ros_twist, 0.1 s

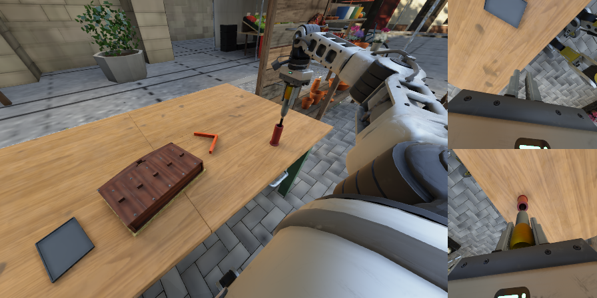R 403 -625 995, 0 0 -100, 97 -26 0, 34. L 330 300 1030, 0 1 -100, -87 -50 0, 14. Base. Head -39 42. Camera 105 -52 1260, 58 -46 -67, -62 -78 0

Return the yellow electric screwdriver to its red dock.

right_twist: {linear: {x: -0.001, y: 0.002, z: -0.120}, angular: {x: 0.00, y: 0.00, z: 0.00}}
right_gripper: {position: 0.025}
left_twist: {linear: {x: 0.000, y: 0.000, z: 0.000}, angular: {x: 0.00, y: 0.00, z: 0.00}}
left_gripper: {position: 0.014}
cmd_vel: {linear: {x: 0.000, y: 0.000}, angular: {z: 0.00}}
head: {pan: 0.00, tilt: 0.00}
